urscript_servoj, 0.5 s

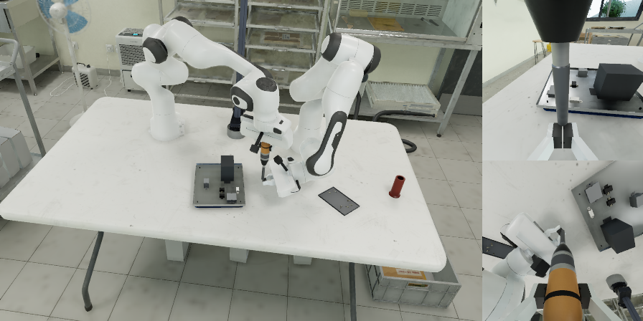R joints 17 33 41 92 -12 66 -100, 466 169 263, -16 5 -99, -36 -93 1, 35. L joints -34 30 33 147 98 60 5, 462 179 89, 26 -94 -22, -96 -26 0, 1. Camera 1648 196 1075, -80 -8 -60, -13 99 4
servoj([0.2928, 0.5679, 0.7191, 1.6010, -0.2144, 1.1561, -1.7436]) # right
rq_move(144) # right
servoj([-0.5931, 0.5150, 0.5802, 2.5637, 1.7121, 1.0514, 0.0927]) # left
rq_move(251) # left

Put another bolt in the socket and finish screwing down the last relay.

servoj([0.3101, 0.5081, 0.6681, 1.6772, -0.1501, 1.0492, -1.4093]) # right
rq_move(255) # right
servoj([-0.5943, 0.5123, 0.5810, 2.5651, 1.7128, 1.0540, 0.0923]) # left
rq_move(255) # left
